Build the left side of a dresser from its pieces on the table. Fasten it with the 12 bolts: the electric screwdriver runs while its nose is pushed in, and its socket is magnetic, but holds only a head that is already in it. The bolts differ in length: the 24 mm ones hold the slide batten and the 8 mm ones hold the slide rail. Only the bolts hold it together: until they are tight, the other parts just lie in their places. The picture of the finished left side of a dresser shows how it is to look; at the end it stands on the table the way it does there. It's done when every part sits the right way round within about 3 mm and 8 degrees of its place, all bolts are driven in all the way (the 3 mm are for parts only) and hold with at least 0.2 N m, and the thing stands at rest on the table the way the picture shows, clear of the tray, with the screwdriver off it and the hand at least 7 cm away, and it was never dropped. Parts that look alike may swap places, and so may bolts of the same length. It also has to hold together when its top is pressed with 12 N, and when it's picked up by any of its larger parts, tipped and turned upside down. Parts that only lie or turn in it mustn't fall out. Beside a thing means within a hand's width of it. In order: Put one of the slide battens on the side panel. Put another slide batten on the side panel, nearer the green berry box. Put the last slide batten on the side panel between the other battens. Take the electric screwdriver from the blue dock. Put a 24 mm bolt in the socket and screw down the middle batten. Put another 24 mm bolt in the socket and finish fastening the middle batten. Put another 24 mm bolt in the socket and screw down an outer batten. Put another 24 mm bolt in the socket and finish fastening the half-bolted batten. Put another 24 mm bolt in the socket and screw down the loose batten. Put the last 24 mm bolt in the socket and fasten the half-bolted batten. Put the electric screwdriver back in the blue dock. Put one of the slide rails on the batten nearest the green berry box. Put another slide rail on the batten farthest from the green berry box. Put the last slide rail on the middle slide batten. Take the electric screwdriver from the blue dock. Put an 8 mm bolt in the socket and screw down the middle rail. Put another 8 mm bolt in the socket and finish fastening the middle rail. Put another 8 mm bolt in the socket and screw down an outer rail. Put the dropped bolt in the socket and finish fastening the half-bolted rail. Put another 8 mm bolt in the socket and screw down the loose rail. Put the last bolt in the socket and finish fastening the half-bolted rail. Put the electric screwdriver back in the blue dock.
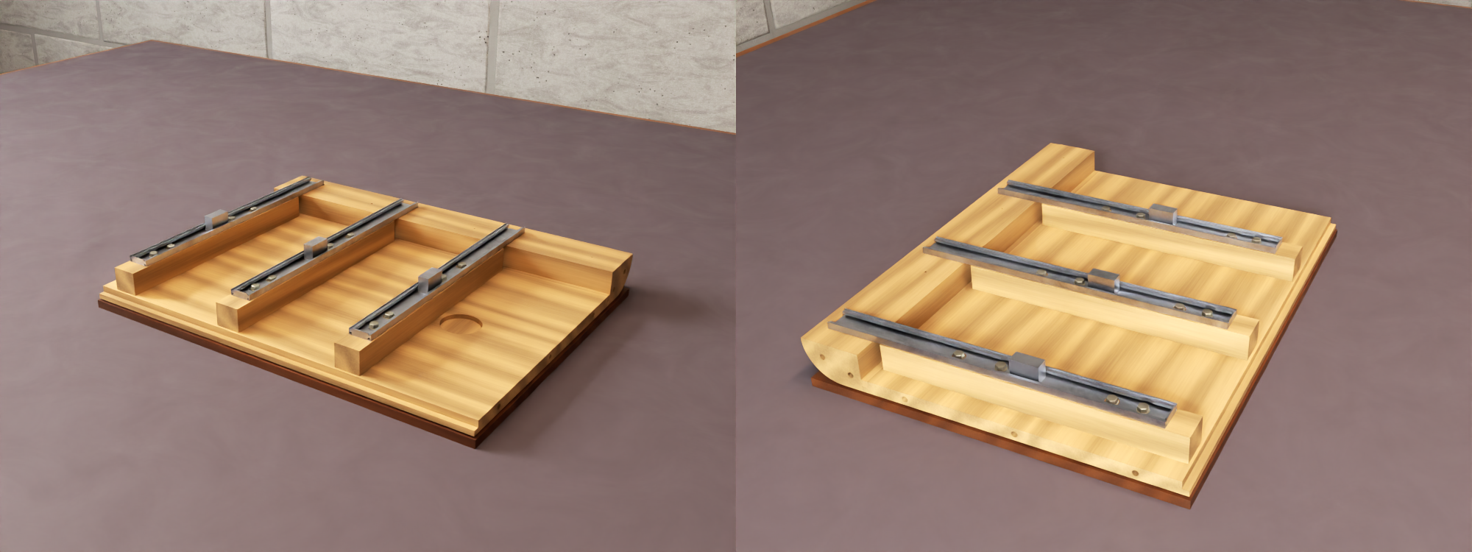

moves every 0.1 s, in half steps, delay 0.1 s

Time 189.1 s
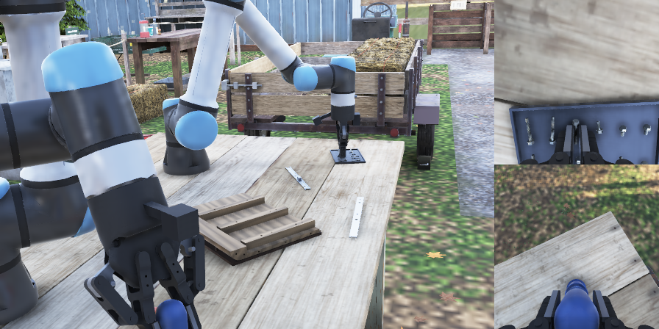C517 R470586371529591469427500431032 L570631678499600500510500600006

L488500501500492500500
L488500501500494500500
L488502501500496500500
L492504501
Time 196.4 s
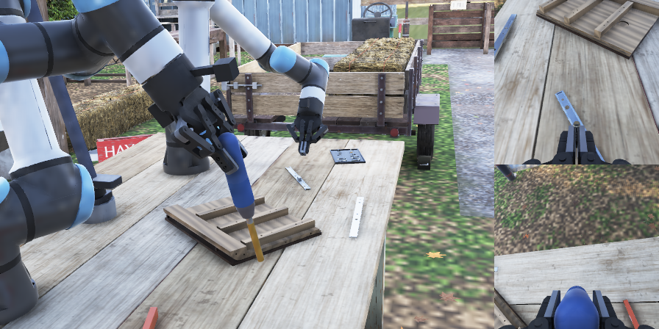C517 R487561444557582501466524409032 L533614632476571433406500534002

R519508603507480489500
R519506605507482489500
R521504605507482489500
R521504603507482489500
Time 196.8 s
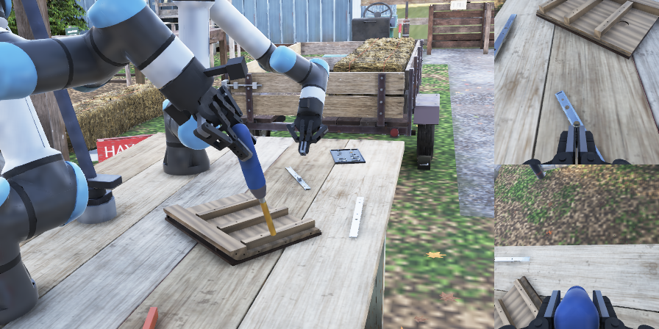C517 R492563467562577512481530407032 L533614632476571433406500534002

R521506601507480489500
R521508601507480489500
R523508603507482489500
R525508604507482489500
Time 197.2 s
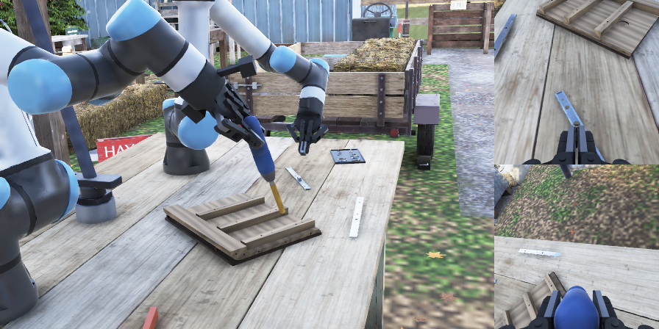C517 R497565492565571526498536407032 L533614632476571433406500534002

R523508607507480487500
R521508607507480487500
R522508609507480489500
R523506607509482489500
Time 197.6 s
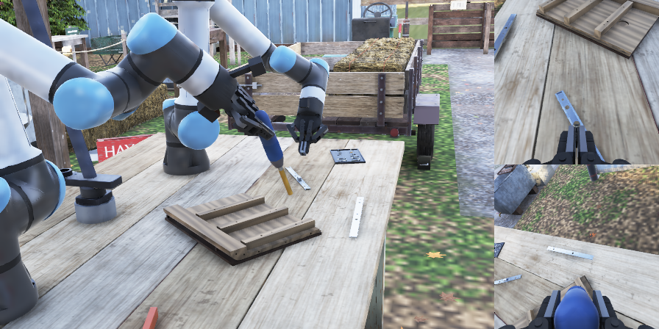C517 R502566512566566536512538408032 L533614632476571434406500534002

R523506605509482489500
R521506603507480489500
R521504603507480487500
R521504603509482487500
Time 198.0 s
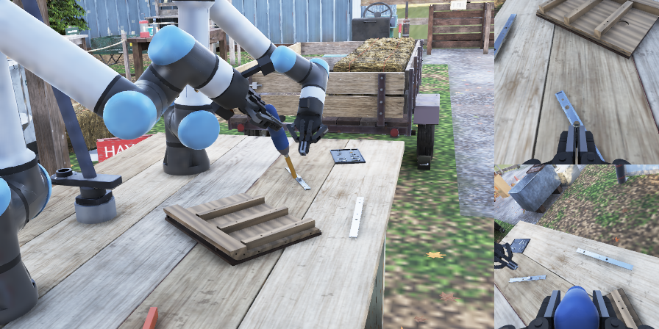C517 R507568535565559548527541413032 L533614632476571434406500534002

R521508603509482489500
R519510605507480489500
R519510605507480487500
R519512605509482487500
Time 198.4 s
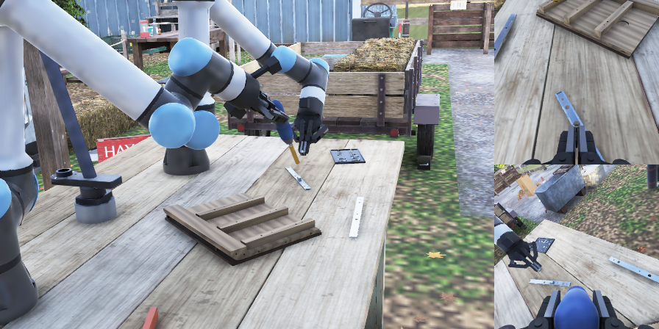C517 R512570558562552559542542420032 L533614632476571434406500534002

R519512601509482489500
R521512599507482489500
R521514595507484489500
R520516585507486491500
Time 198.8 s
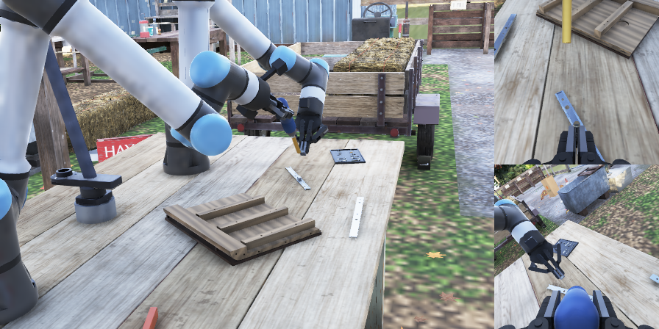C517 R517573583556544570556542429032 L533614632476571434406500534002

R517518569506490494500
R514520551504492496500
R508516530
R505512514502500498500
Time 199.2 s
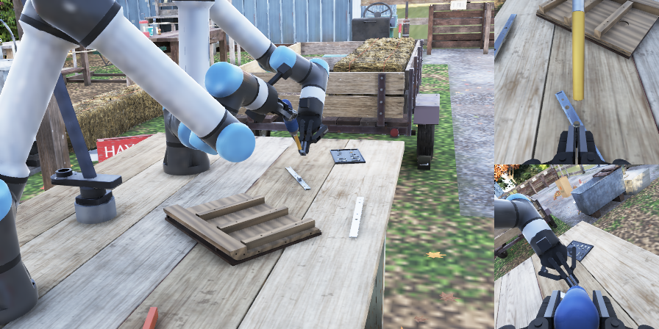C517 R519577594553541575562542433032 L533614632476571433406500534002

R502504506
hold
R500500500
hold
hold
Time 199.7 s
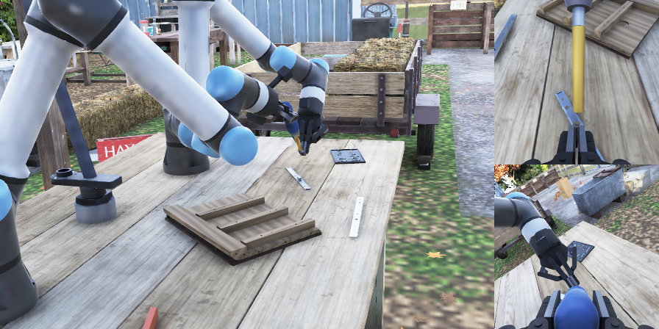C517 R520578595554540574561542433032 L533614632476571433406500534002

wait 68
R502500502
R502502504
R505504508
R505504508
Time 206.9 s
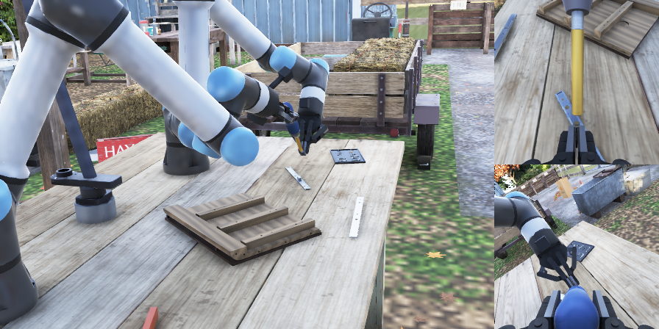C517 R520578596554540574561542433032 L533614632476571433406500534002

R503506508
R501506508
R501506508
R502504504
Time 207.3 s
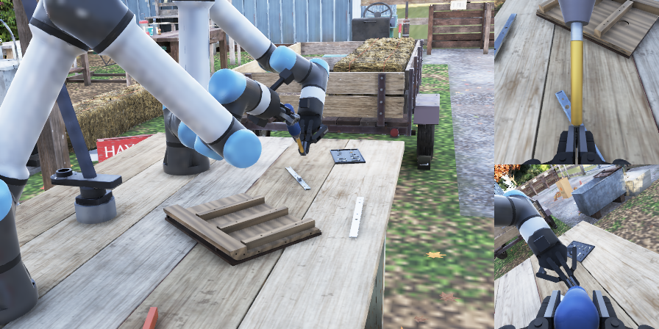C517 R521579597554540574562542433032 L533614632476571434406500534002

R502506504
R502506506
R500506506
R500506506
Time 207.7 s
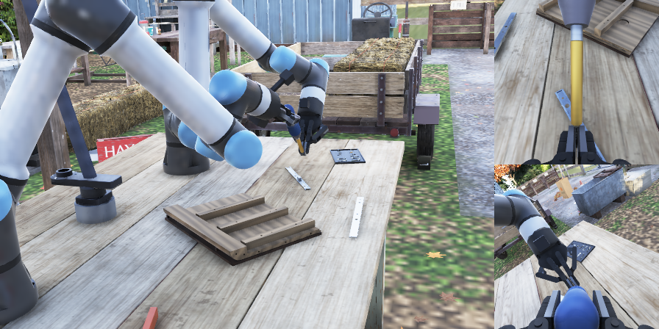C517 R521580598554540574562542433031 L533614633476571434406500534002

R502506506
hold
R504506504
R504506504
